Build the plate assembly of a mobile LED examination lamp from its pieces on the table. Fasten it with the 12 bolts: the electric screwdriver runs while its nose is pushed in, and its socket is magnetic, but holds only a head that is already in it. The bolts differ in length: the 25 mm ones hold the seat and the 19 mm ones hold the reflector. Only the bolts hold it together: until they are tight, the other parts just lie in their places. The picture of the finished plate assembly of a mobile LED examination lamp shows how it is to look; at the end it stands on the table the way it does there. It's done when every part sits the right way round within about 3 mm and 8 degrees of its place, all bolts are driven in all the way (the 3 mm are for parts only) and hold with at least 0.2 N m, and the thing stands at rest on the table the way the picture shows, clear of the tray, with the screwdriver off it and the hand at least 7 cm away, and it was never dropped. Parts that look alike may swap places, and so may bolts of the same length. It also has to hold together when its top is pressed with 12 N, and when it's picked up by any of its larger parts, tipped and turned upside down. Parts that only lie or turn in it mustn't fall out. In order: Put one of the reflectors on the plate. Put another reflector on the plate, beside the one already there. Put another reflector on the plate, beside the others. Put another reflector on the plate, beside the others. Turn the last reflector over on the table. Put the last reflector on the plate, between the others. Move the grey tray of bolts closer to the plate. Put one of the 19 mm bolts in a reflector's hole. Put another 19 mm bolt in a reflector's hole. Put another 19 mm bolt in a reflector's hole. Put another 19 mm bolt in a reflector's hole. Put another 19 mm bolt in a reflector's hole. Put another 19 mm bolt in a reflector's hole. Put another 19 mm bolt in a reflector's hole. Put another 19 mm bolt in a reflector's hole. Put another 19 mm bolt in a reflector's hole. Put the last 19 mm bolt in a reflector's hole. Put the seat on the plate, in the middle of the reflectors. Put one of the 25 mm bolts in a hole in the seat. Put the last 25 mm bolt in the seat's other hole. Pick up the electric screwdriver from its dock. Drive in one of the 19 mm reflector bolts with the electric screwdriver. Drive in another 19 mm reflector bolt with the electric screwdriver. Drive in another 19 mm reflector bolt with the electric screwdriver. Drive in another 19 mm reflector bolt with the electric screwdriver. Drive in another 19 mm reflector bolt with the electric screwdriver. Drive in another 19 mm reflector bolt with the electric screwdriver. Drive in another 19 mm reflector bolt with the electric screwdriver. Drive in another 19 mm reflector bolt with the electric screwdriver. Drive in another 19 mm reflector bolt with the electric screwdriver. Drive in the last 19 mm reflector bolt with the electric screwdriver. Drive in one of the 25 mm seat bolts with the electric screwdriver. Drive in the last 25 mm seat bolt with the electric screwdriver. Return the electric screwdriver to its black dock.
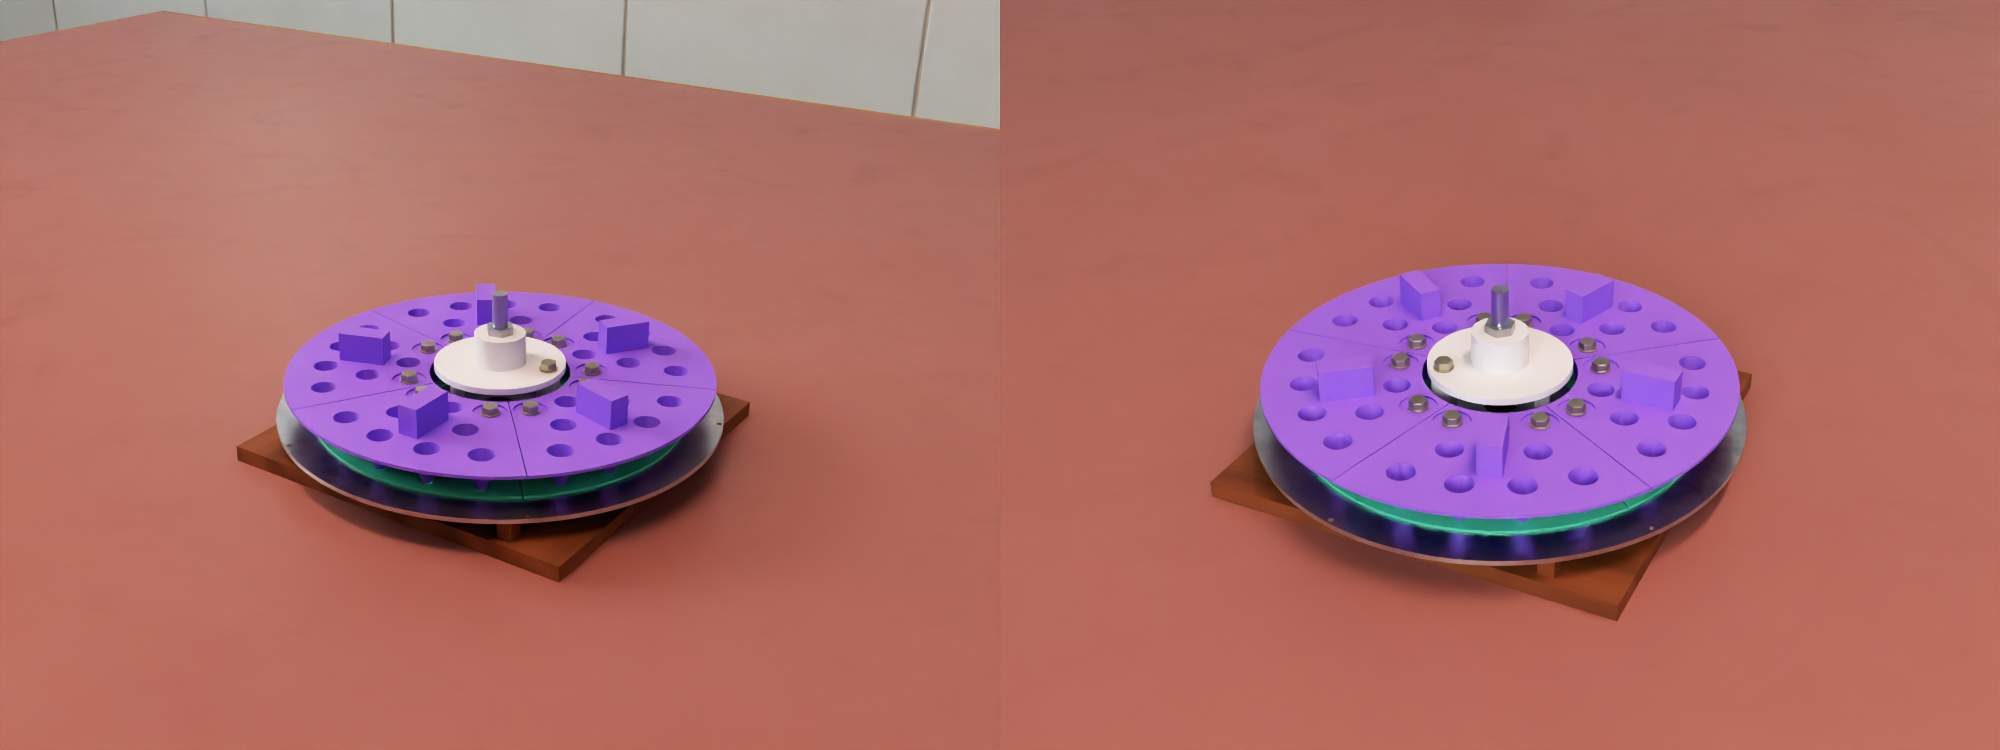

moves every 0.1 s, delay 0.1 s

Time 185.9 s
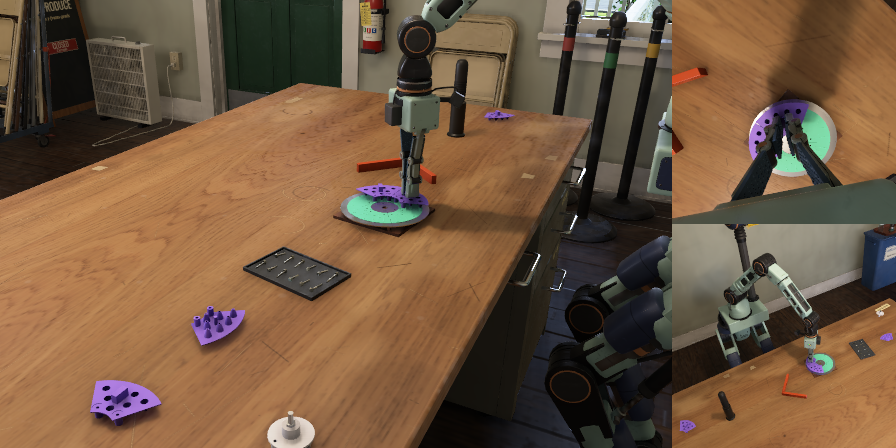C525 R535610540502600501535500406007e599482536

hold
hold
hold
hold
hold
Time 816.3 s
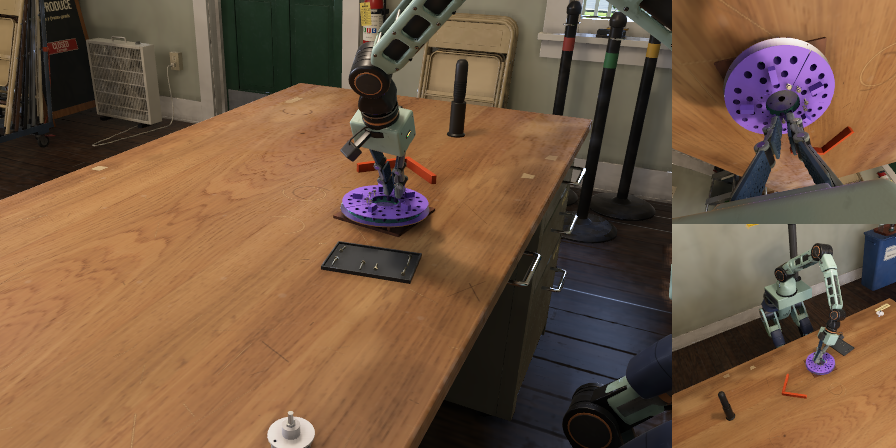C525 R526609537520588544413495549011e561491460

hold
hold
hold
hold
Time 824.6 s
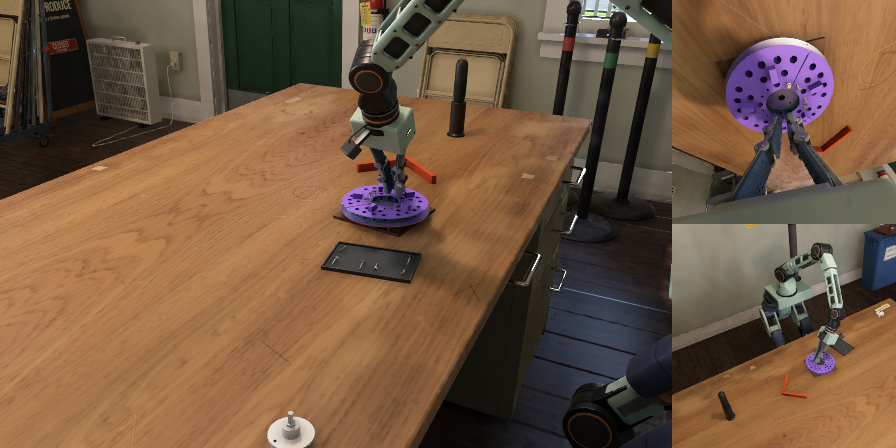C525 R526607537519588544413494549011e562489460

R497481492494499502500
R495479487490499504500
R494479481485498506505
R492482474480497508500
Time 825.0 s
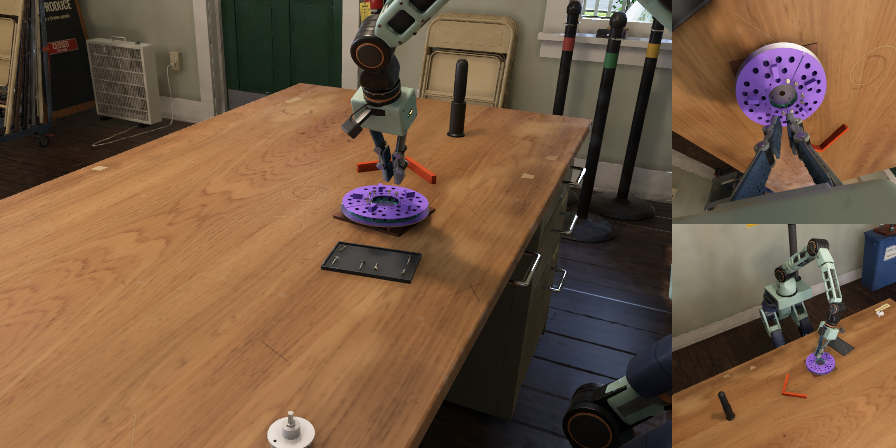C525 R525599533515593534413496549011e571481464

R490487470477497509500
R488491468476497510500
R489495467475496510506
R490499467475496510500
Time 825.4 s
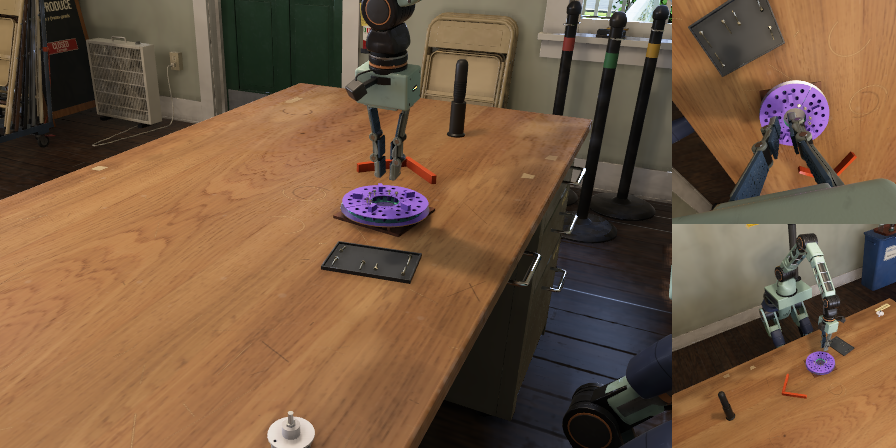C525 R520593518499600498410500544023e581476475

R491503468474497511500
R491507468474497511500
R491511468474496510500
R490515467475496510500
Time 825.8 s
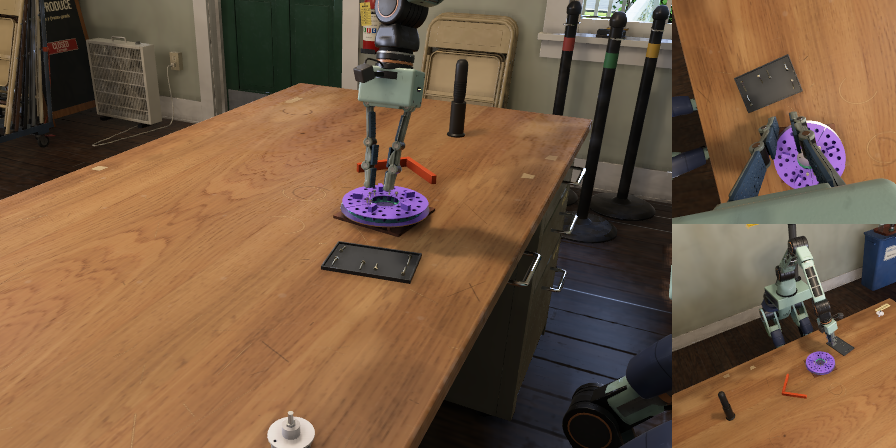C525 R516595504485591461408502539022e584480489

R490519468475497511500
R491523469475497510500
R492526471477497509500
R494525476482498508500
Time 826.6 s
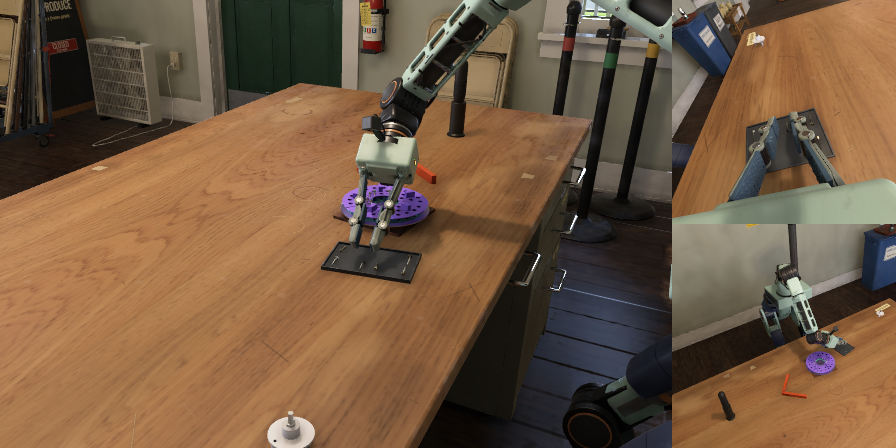C525 R511611485474558423405500532022e582506511

hold
hold
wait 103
R500501500500500500496
R499503500500501500500
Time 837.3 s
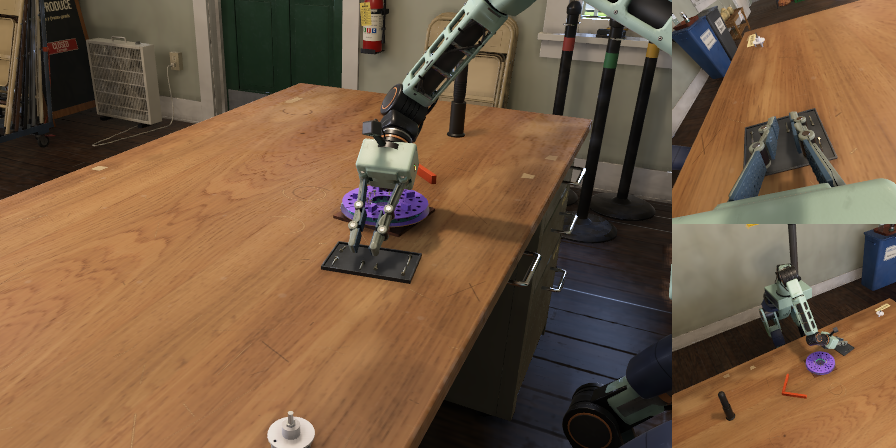C525 R511612485474558423405500532022e582506511

R499505500500502500490
R500508500500503500500
R501510500500503500500
R500509500
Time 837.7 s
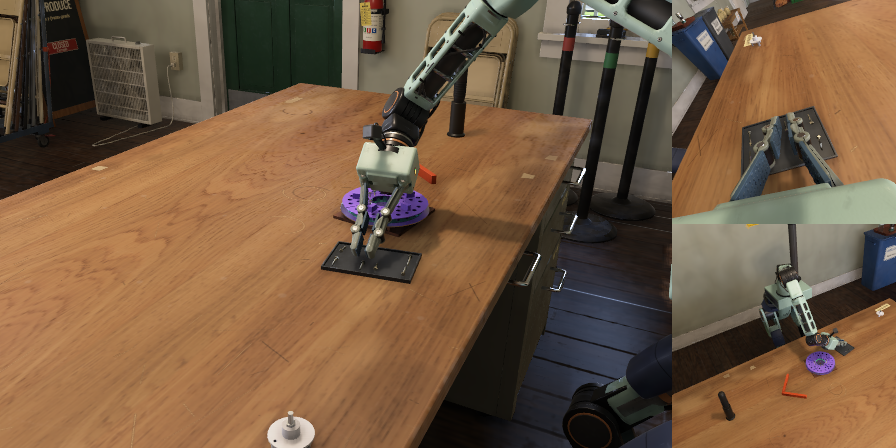C525 R511615485471558424406500535011e582508512

R500506499
R500504499
R500503500
hold
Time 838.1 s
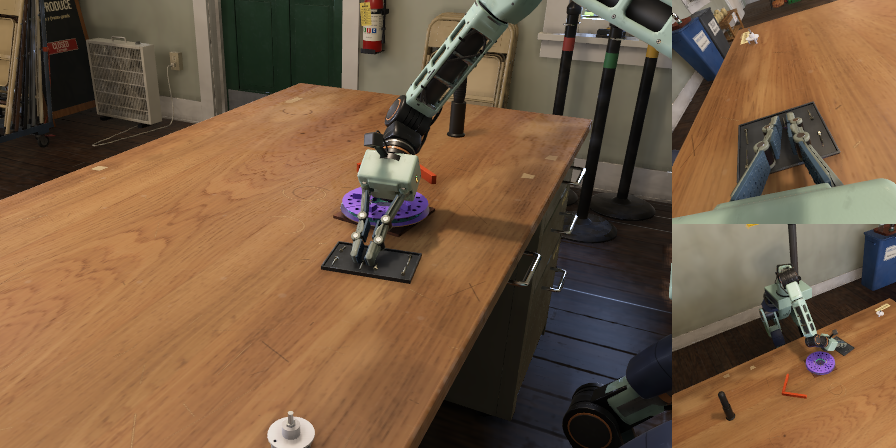C525 R511617485470557424407500536011e582509513

R500502500500500500500
hold
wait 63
R500502500500500500494
hold
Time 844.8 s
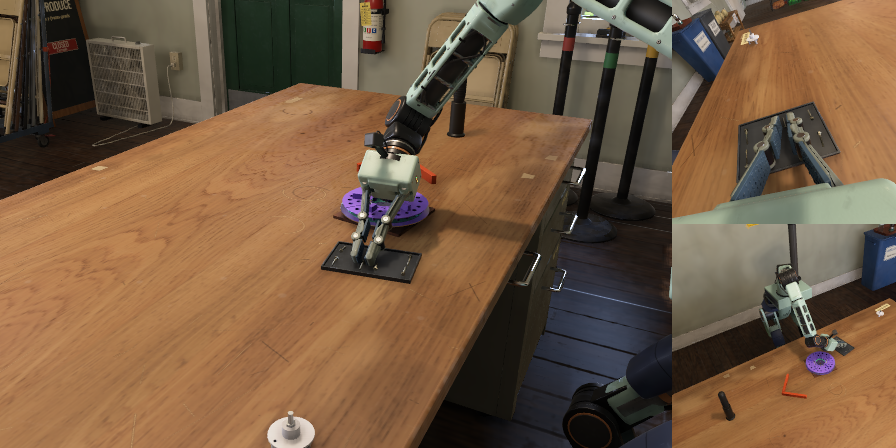C525 R511617485470557423407500536011e582509513

hold
hold
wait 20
R499500500
R499497500
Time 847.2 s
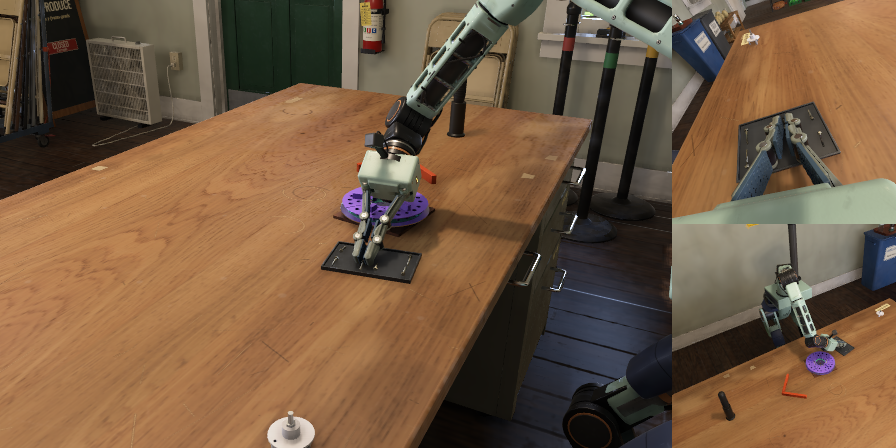C525 R511617485470557423407500536006e582509513

R500491501502500499500
R502483503504500498500
R503478507508500497500
R505476512514499495500
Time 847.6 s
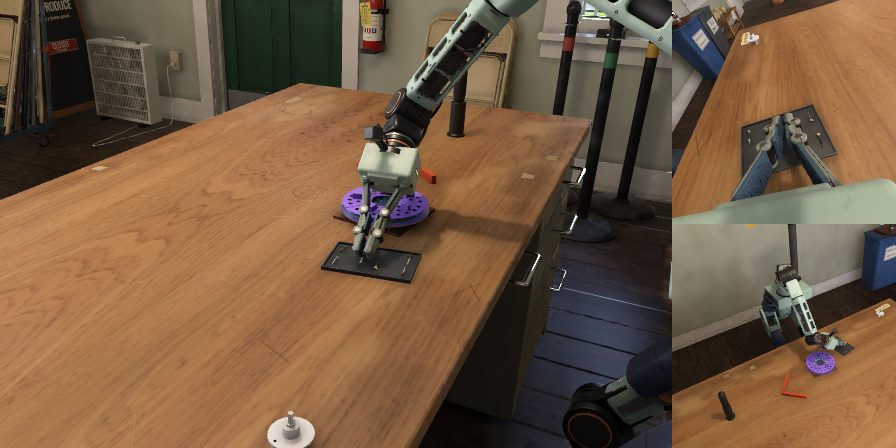C525 R511610486472563427407500536006e583501509

R507476516519499493500
R509476520523499491500
R510479523525499490500
R510482524526499489500
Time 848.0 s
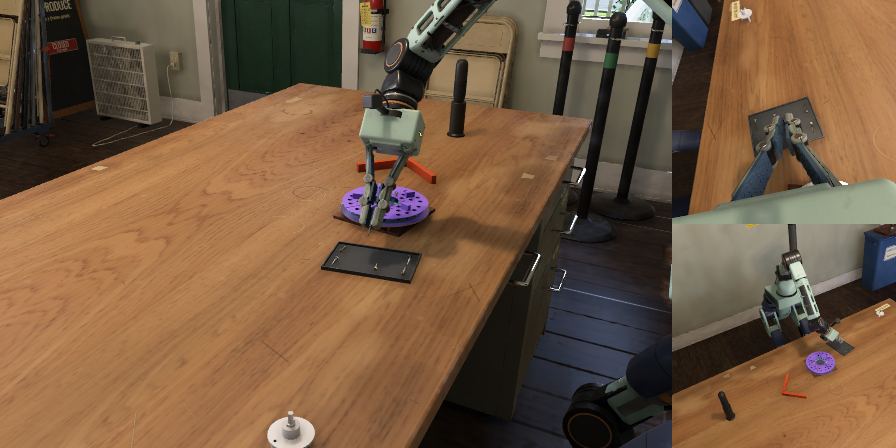C525 R515601494480583448406499535006e584483493

R510485524526499489500
R510488524527499490500
R511492527527499490500
R512495530527499491500
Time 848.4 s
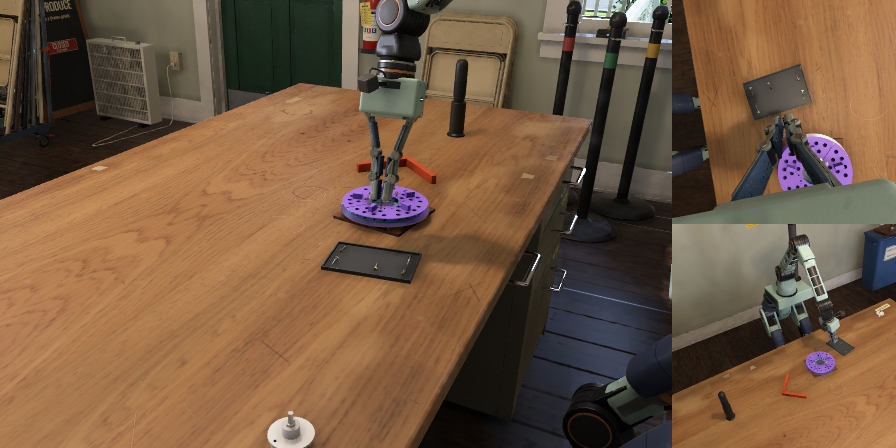C525 R520595506495599488406500534006e583474475

R513499535528499492500
R515505538528500493500
R515512538527500494500e483507473
R514518534524499495500
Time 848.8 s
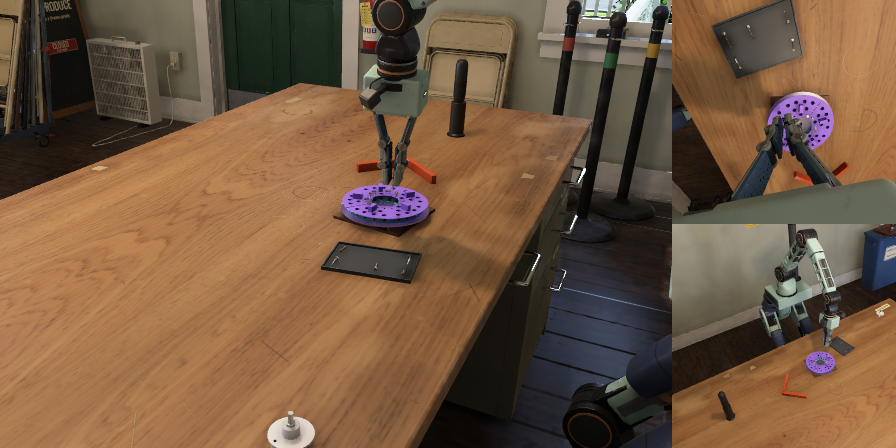C525 R525596520504597523406496533006e578474462

R512521527518499496500
R508522519513499497500
R504518512509500498500
R502513504
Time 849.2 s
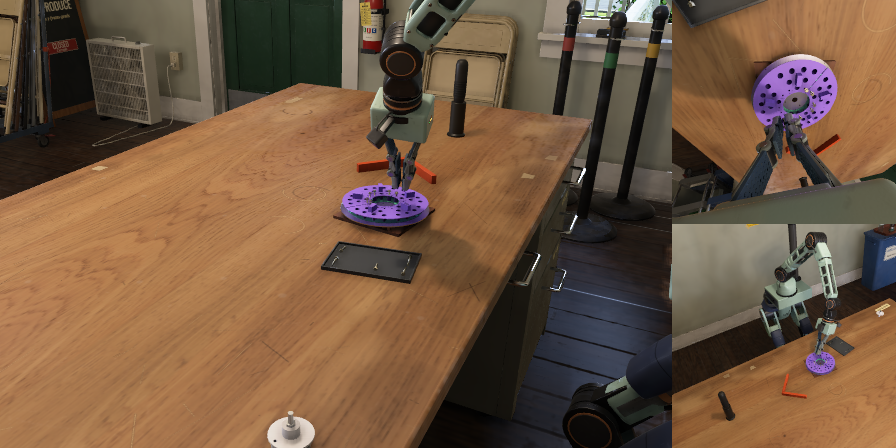C525 R530604530508589546405493531006e569481455

R501507501
R501503500
hold
hold
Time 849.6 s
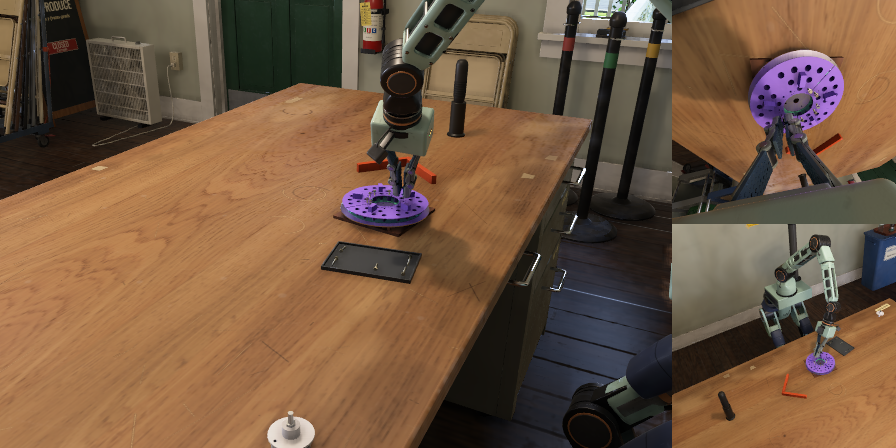C525 R530607530509588547405493531006e567482454

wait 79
R500501500
R500502500
R500503499
R501503499
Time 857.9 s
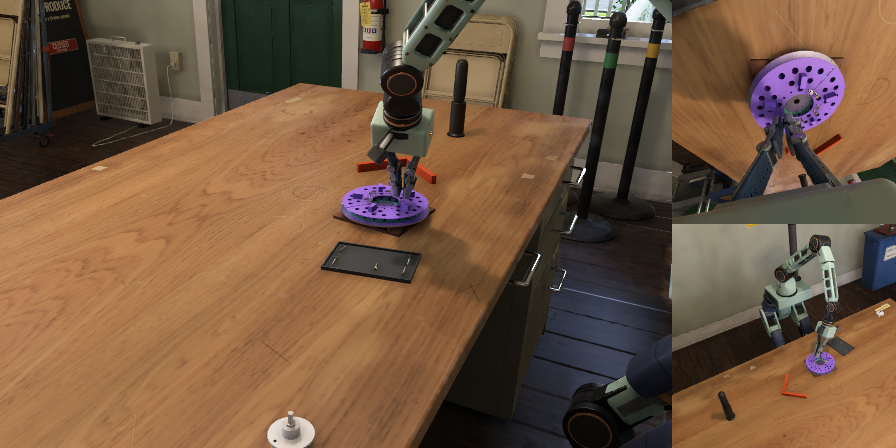C525 R530607530509588547405493531006e567483454

R501503500
R500502500
R500502500
hold
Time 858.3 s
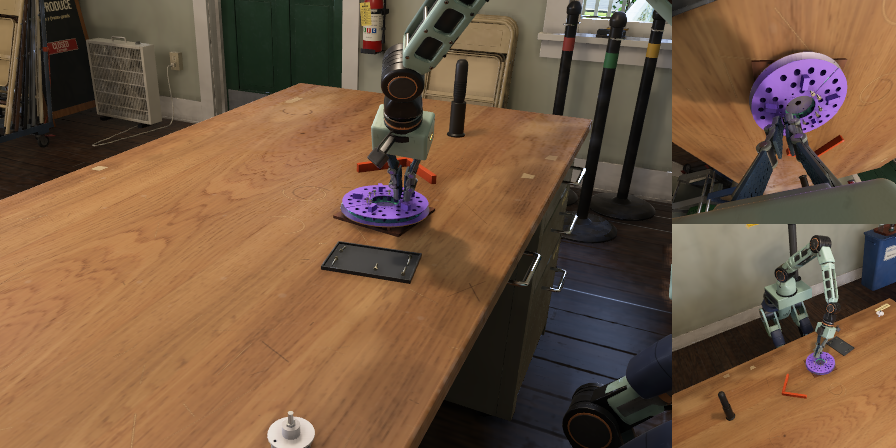C525 R530608530509588547405493531006e567483454

R500501500
hold
R500501500
hold
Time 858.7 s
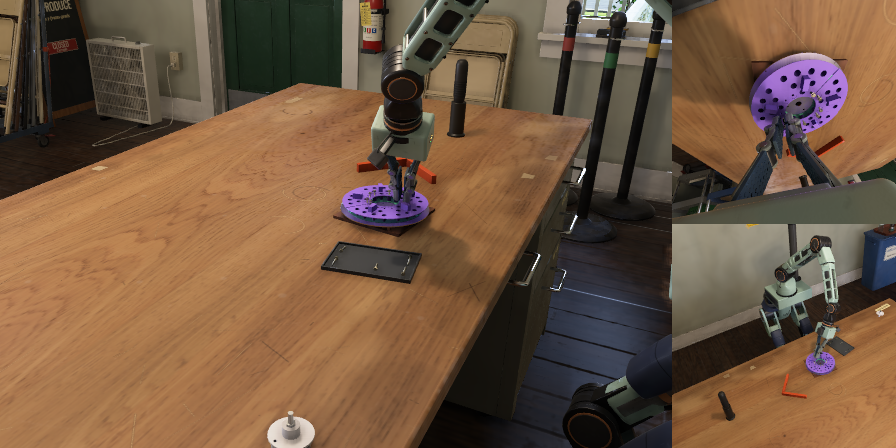C525 R530609530509588547405493531006e566484454

hold
R500501500
hold
R500501500
R500501500
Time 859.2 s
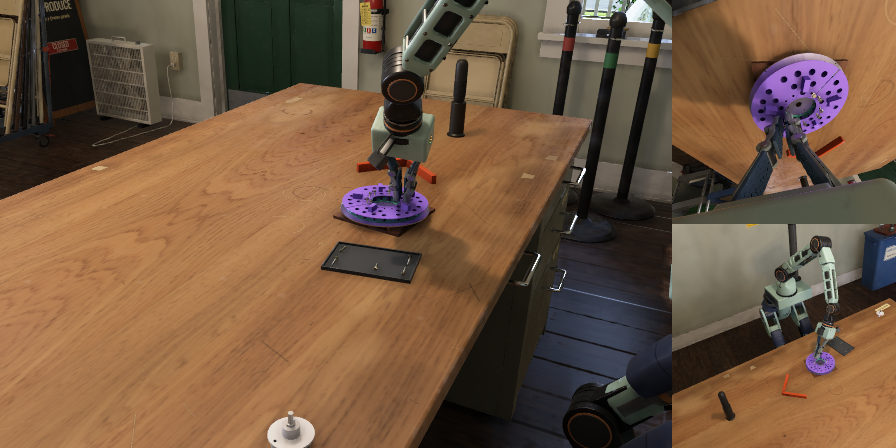C525 R530609530509588547405493531006e566484454

hold
hold
hold
hold
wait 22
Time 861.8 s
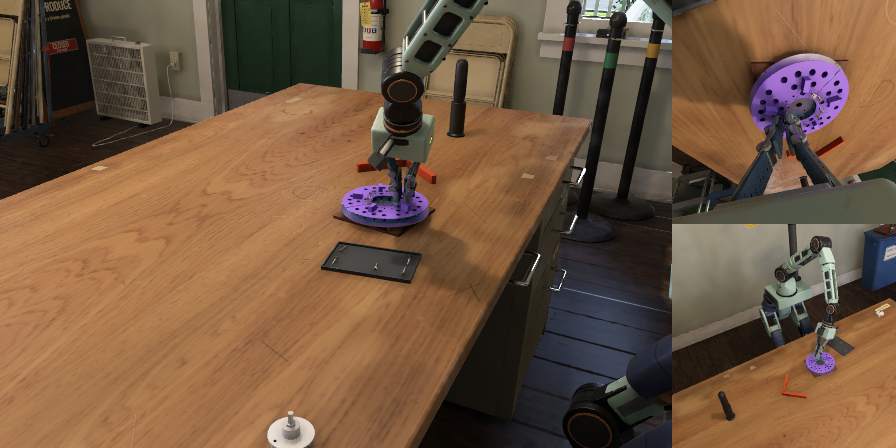C525 R530609530509588547405493531006e566484454

hold
hold
hold
hold
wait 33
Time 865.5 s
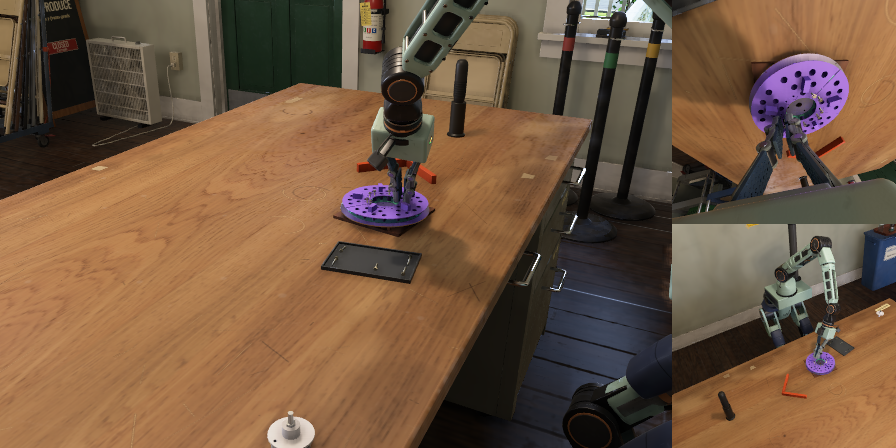C525 R530609530509588547405493531006e566484454

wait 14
R499501500
hold
R500500500
hold
hold
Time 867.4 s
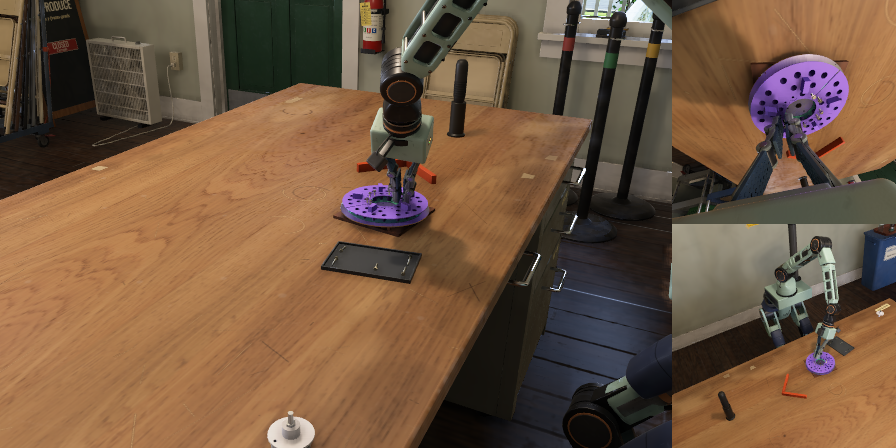C525 R530609530509588547405493531006e566484454

hold
hold
hold
hold
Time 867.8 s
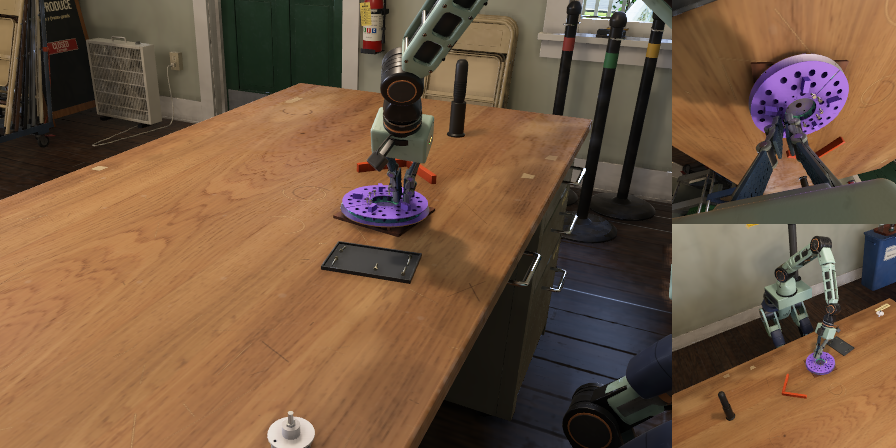C525 R530609530509588547405493531006e566484454

hold
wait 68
R500500500500500500505
hold
hold
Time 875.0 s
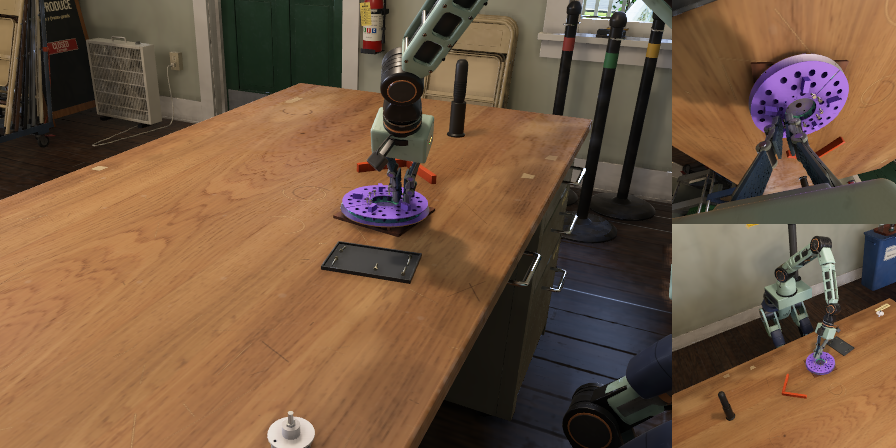C525 R530609530509588547405493531011e566484454

hold
hold
hold
hold
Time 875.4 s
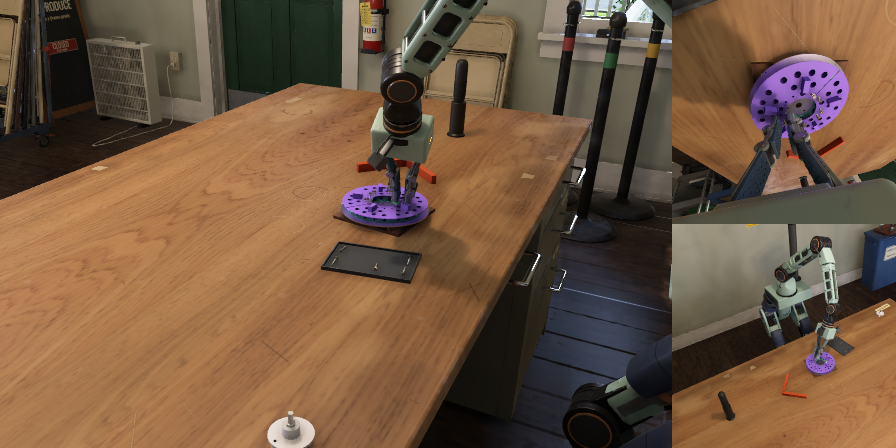C525 R530609530509588547405493531011e566484454

hold
hold
hold
hold
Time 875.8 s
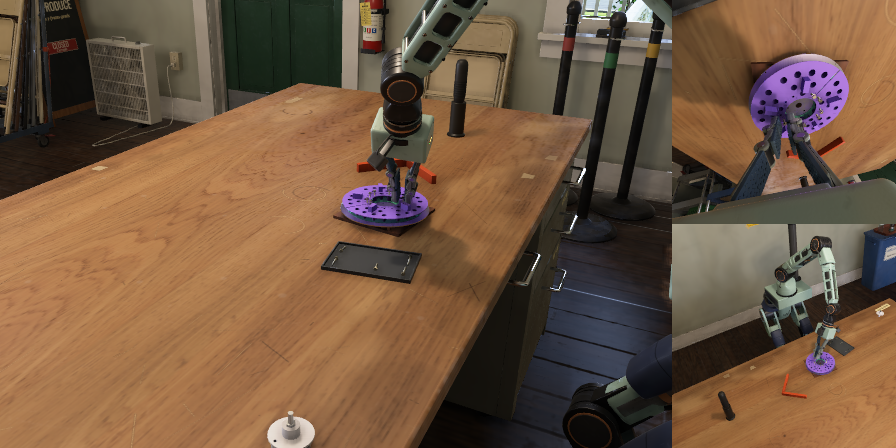C525 R530609530509588547405493531011e566484454

hold
hold
hold
hold
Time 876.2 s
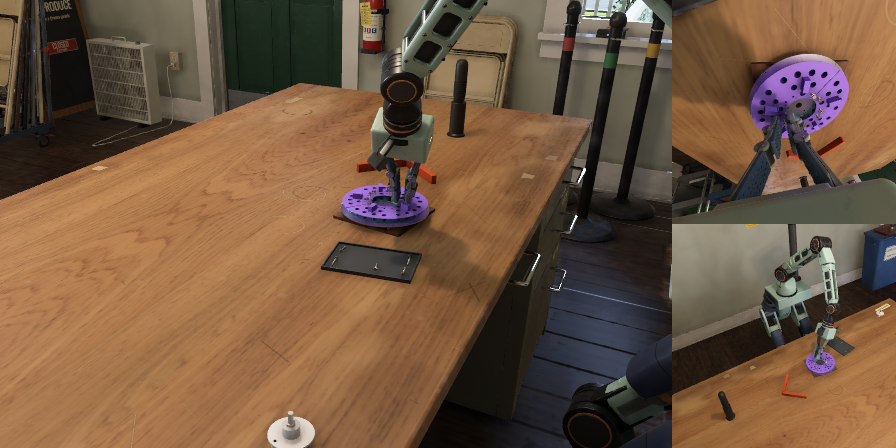C525 R530609530509588547405493531011e566484454

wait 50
R500499500
R500497500
R500492500
R499488499499500501500
R497483496496500502500
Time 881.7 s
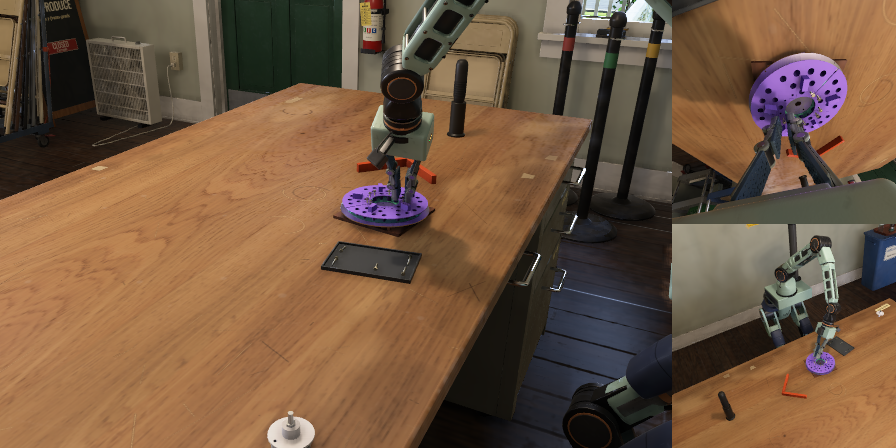C525 R530607530509588547405493531011e568482454

R495479492492500502500
R491477487486500504500
R487478481481501506500
R483482476477501508500
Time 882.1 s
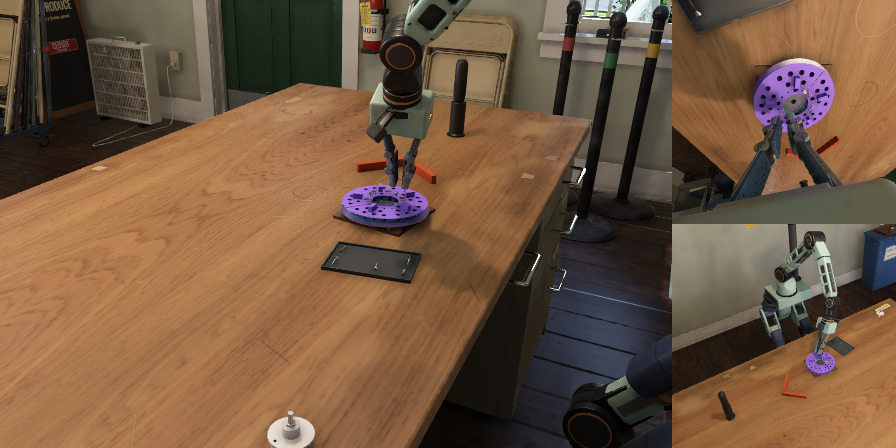C525 R527598526504594533406493532011e578474463

R480487472473501509511
R479493472472501510500
R479498472472501510500
R479504471472501510500
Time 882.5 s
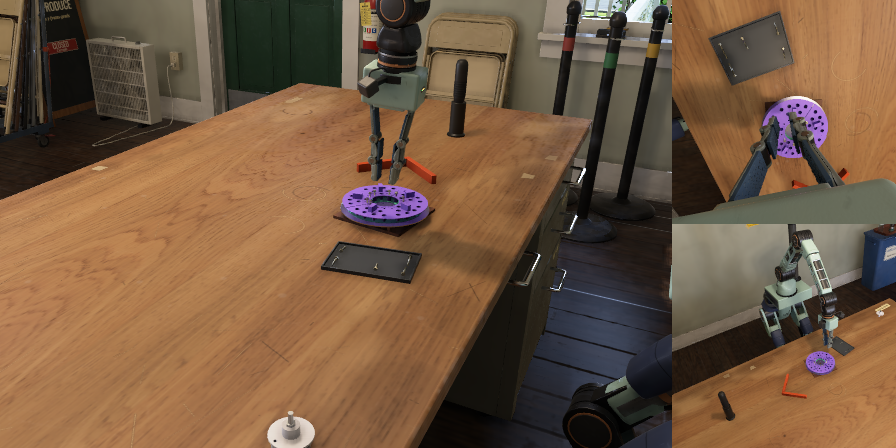C525 R519593514491600496407493536022e585474478

R478508470471501510500
R479512471471501510500
R479516472472501511500
R479521474473501511500
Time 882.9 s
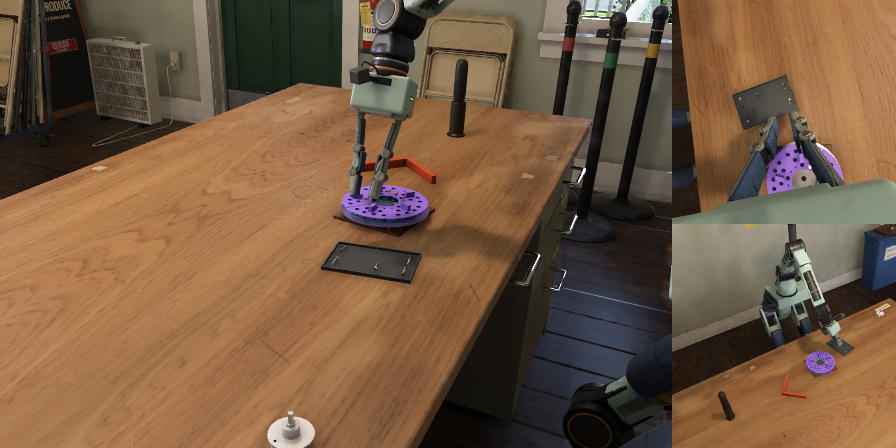C525 R508598499476585453408496540022e584485495

R480526476473501510500
R484528480477501508500
R489525484483501506500
R494518488489501504500
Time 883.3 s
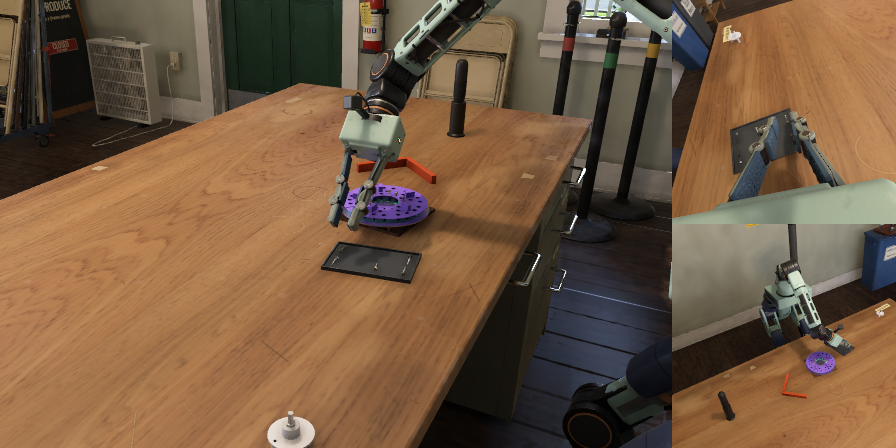C525 R501608491467562429409500541022e581505510

R497513493494501503500
R499506498
R500502499
hold
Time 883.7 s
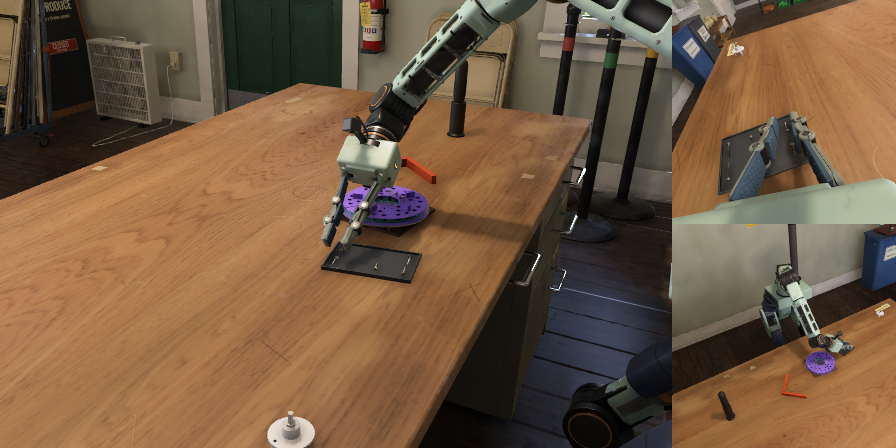C525 R500611489465557426409499542022e581510513

hold
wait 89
R500501500
R499502500500499500500
R499504500500497499489
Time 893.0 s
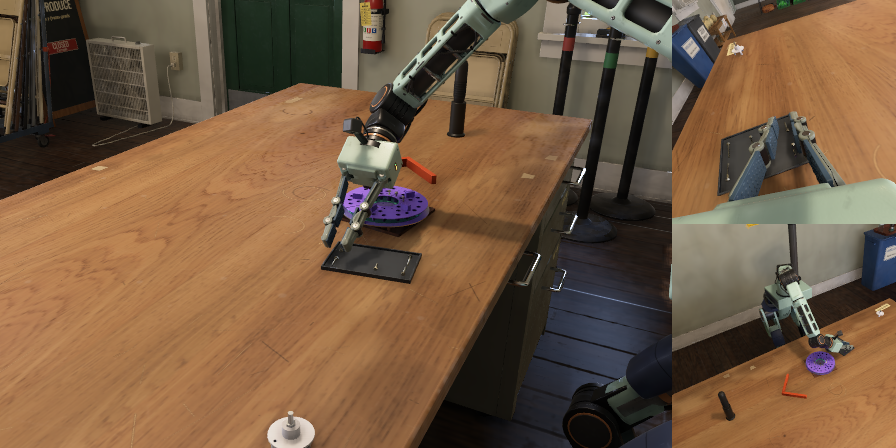C525 R500612489466557426409499542022e581511513

R499507499500496499500
R499508498500497500500
R500507499500498500500
R500506499
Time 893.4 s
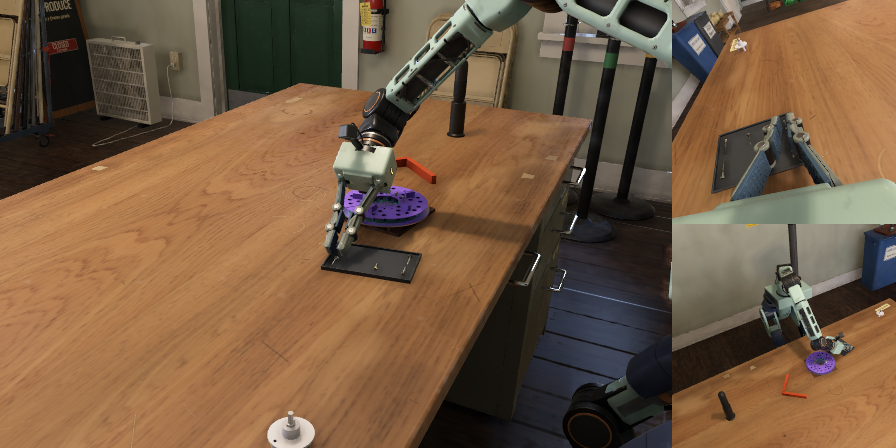C525 R500615488470557424407500537011e578514513

R501504499
R502502499
R503502498500502500500
R502502499500504500500
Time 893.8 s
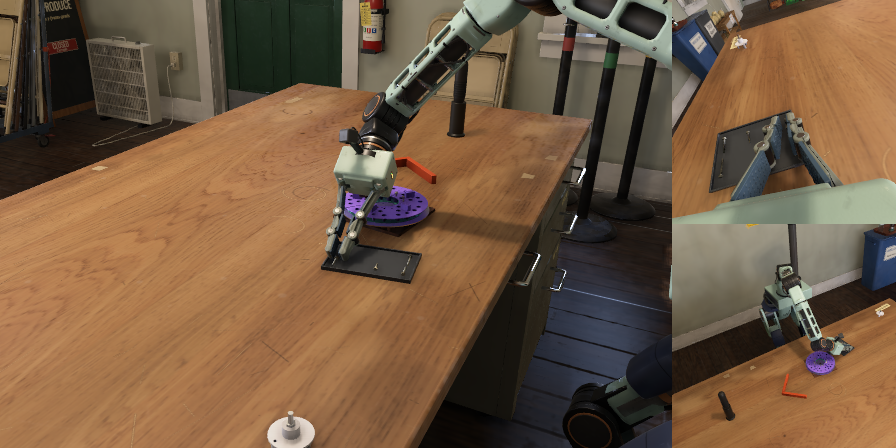C525 R501616488469557424407500538011e579514513

R501503499500505500500
R500503500500505500500
R500502500500504500500
hold
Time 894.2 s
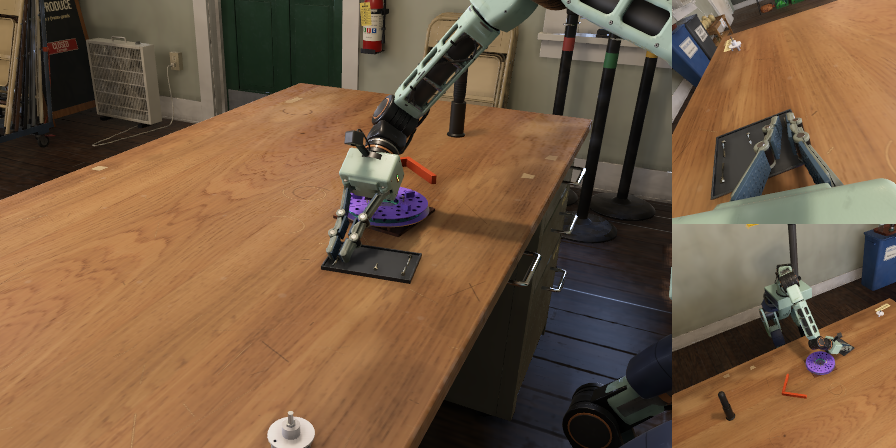C525 R501617488464557426410500544011e581512514

hold
hold
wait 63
R500502500500501500494
hold
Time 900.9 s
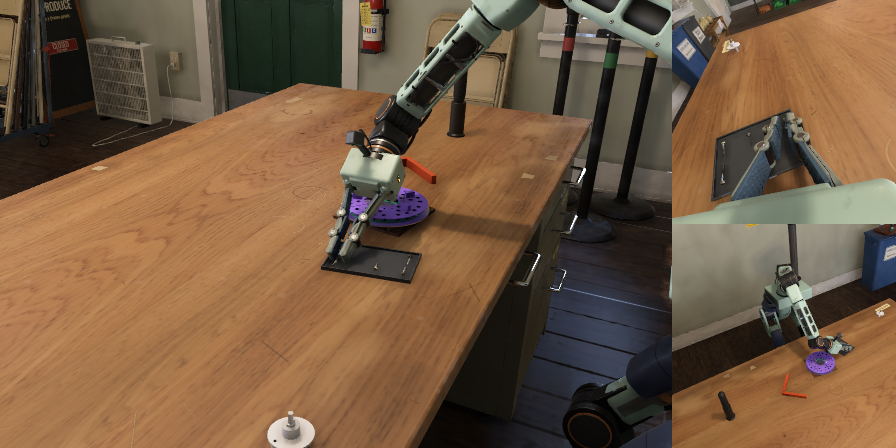C525 R501617487463557427411500545008e581512514

hold
hold
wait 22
R500499500
R500495500501500499500
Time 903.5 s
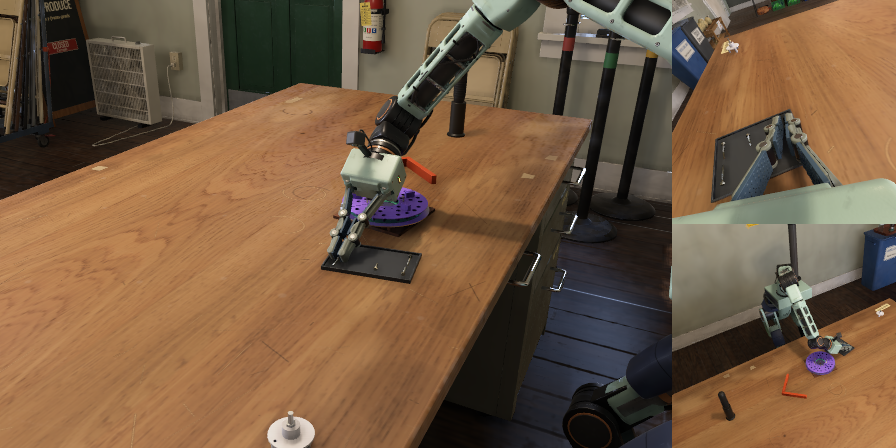C525 R501617487463557427411500545006e581512514

R501487502502501498500
R503481504503503496500
R505477509504505492500
R507475513506507488500
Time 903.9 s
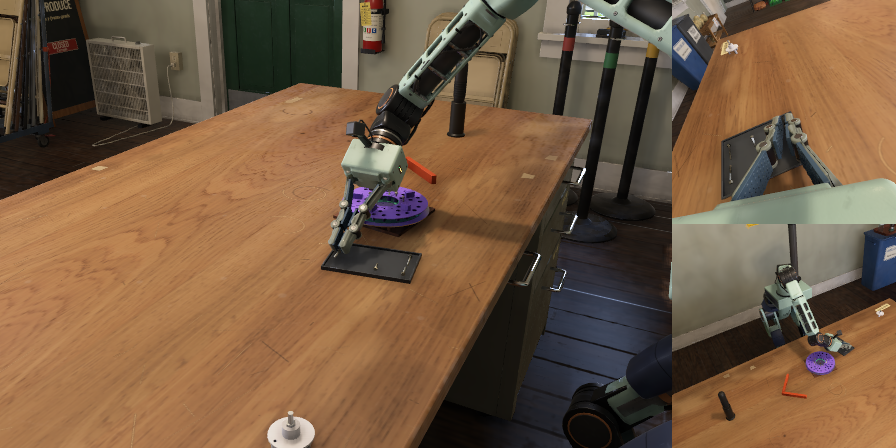C525 R502611489463561430413503549006e583503510

R509476517509510484500
R511477519511513482500
R512479521512513481500
R512481522512514480500
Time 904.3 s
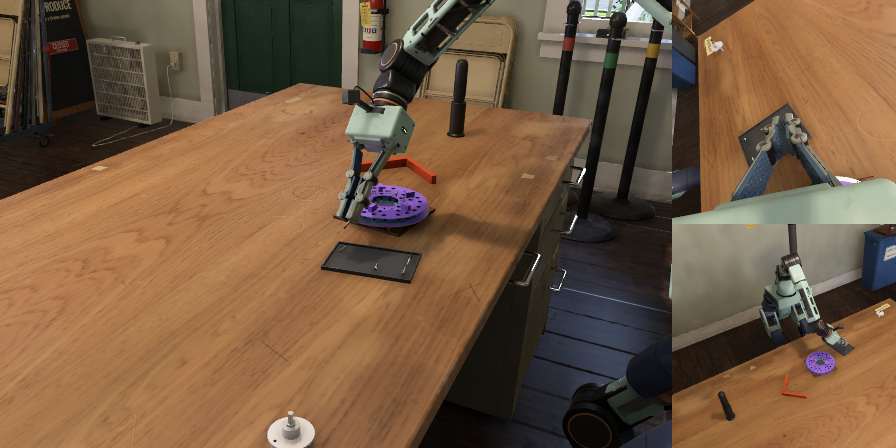C525 R506600497469578446424514564006e583486496

R512486522512514479500
R512490522512513479500
R513493523512513480500
R514496523512514480500
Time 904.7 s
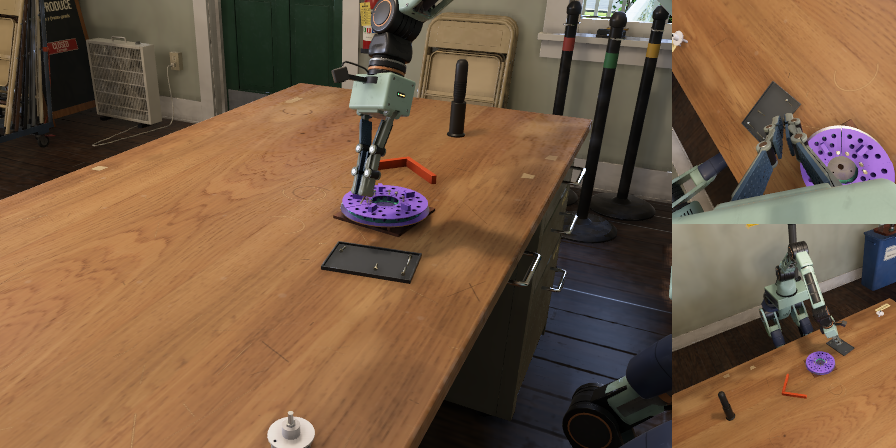C525 R512594506486593466445521581006e579481484

R513498523512514480500
R513501523512514479500
R514504523512514479500
R514506523513514480500
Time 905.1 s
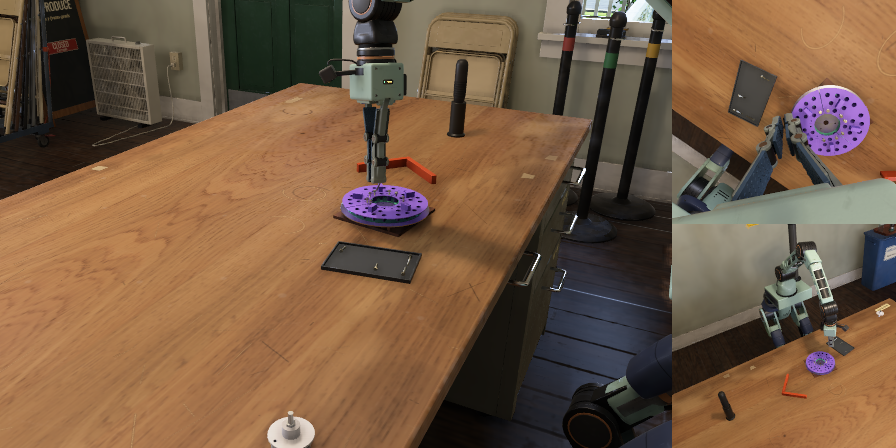C525 R518593517509598483470519594006e570486478

R514511523513513480500
R513515522511513480500
R511518520510512482500
R510519516509509486500
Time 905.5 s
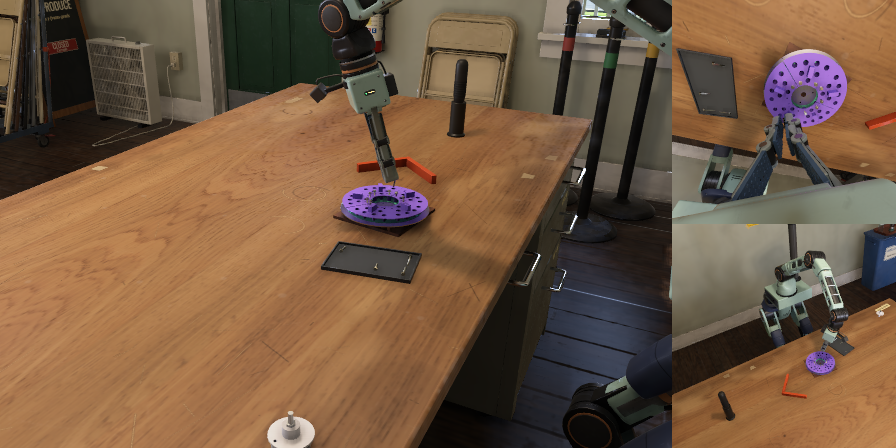C525 R524599528538592496497505600006e559502477

R507518511506506490500
R505515508504504494500
R503512504502502497500
R501508500
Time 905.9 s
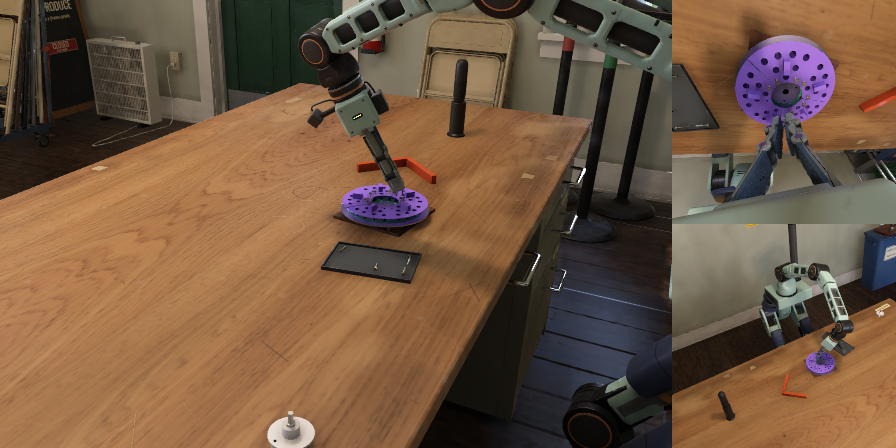C525 R526605531548588499504499600006e555512479

hold
hold
hold
hold
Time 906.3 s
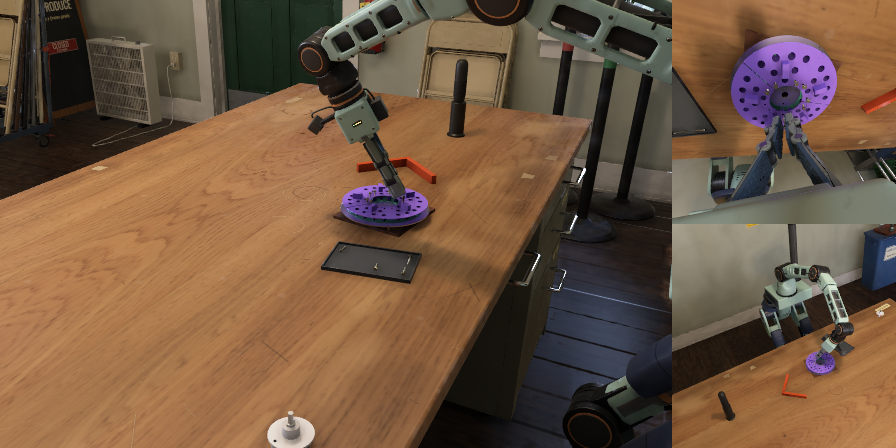C525 R526606531548588499504499600006e555512479

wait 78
R499501500
hold
R499502500
R500503500
